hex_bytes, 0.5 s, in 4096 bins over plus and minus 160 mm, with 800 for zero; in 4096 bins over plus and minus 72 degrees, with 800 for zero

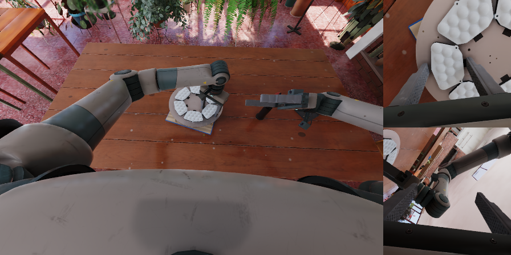R 233 409 304, -100 0 5, -2 -87 -50, 120. L 97 634 409, -2 100 1, -79 -3 61, 78. Base. Camera 705, 0 90 43, 100 0 0

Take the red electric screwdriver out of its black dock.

7FC8067FF80080080010680C81B5A5800800800648800800800
